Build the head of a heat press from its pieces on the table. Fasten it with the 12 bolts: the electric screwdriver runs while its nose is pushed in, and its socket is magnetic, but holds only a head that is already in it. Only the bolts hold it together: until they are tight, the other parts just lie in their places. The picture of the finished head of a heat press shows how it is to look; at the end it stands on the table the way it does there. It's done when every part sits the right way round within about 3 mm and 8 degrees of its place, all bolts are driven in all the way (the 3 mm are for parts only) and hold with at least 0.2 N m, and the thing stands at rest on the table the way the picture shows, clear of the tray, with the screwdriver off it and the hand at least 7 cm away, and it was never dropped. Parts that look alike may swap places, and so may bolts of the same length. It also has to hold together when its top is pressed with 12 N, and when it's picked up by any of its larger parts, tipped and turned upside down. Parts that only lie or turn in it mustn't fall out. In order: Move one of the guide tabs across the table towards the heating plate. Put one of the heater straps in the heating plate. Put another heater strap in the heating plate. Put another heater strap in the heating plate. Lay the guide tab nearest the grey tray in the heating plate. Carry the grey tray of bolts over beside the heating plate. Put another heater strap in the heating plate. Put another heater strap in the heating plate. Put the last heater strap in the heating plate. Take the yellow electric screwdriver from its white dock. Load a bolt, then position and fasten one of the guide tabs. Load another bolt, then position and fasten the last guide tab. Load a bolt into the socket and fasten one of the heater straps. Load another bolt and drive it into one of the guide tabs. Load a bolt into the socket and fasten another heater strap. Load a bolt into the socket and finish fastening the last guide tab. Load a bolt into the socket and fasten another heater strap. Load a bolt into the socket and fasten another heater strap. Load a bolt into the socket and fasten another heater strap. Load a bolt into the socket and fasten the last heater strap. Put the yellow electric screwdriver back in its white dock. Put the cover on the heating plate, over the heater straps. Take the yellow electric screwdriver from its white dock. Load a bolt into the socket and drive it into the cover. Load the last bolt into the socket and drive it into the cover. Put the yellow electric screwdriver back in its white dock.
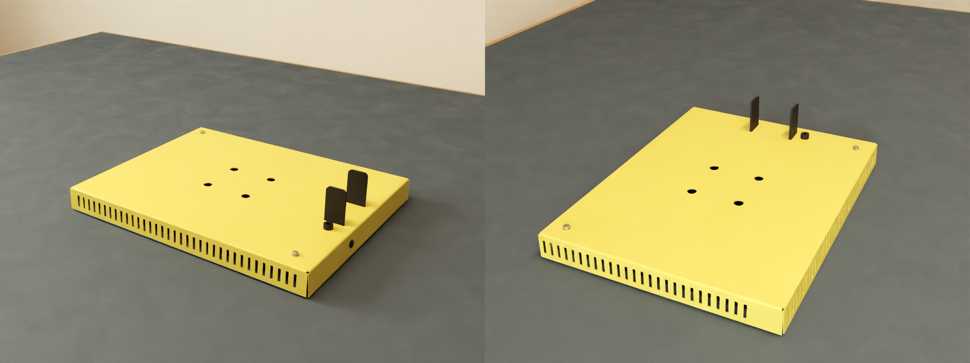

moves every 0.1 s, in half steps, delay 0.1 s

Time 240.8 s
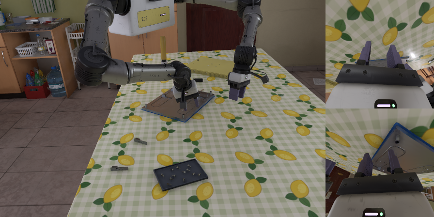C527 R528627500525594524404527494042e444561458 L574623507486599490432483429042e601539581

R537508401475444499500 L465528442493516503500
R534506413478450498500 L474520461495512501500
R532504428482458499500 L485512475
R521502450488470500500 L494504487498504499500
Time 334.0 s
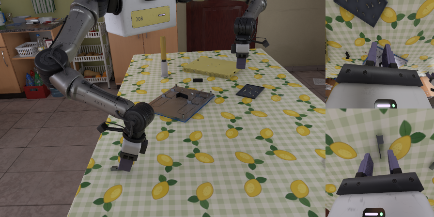C527 R466634420466594500499500600034e415561455 L588601545499600499478499403018e620530616

R499510502
hold
hold
R501500498500500500485
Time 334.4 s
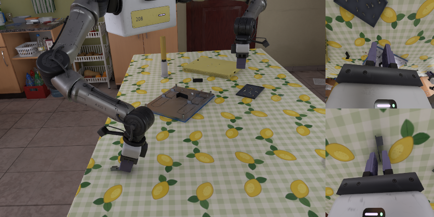C527 R466637421466594500499500600015e415562455 L588601545499600499478499403018e620530616

hold
hold
hold
hold
hold
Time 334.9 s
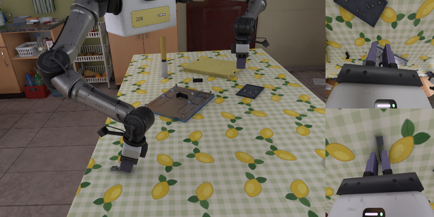C527 R466637420466594500499500600013e415562455 L588601545499600499478499403018e620530616

hold
hold
hold
hold
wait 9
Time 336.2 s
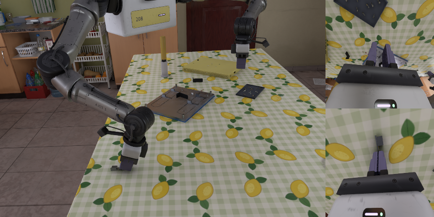C527 R466637420466594500499500600001e415562455 L588601545499600499478499403018e620530616

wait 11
L498500499
R500494500 L491498495498502499500
R500484500 L482496487496506500503
R502470501 L466494475491512499500
R503460502501500498500 L450492463487516499500
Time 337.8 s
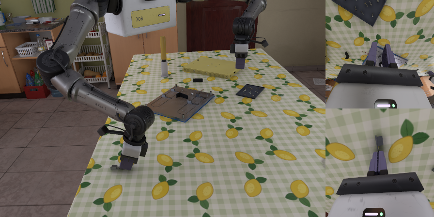C527 R466635420466594500498500600001e415561455 L586600544499600498476498403018e620530615

R513458510504504493500 L430488450483522497500
R522462522510506487500 L417484440480526495500e496510425
R537466539517510480500 L409484433478530494500
R550468553522512471500 L408484432476530493500
